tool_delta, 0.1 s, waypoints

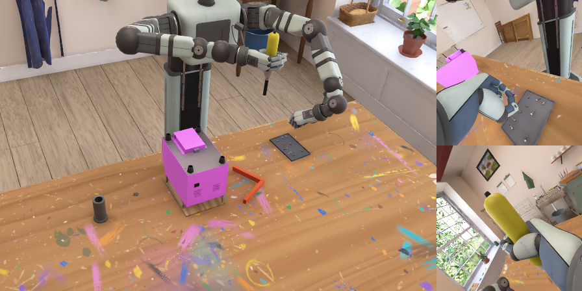R 258 734 1370, 94 -1 34, 34 -1 -94, 0, tips 13 37 102, 18 40 104, 6 39 103, -10 37 100. L 376 1106 1511, -10 92 38, 99 6 12, 0, tips 15 -35 90, 16 -45 91, 6 -37 53, -9 -36 47. Base. Camera 1218, 4 63 78, 100 -7 0

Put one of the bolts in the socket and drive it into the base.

R501500500500499500500t507521489i497474481m498495496r500500500 L504497490508513480500t500495498i500505497m500500500r500500500 B500500500
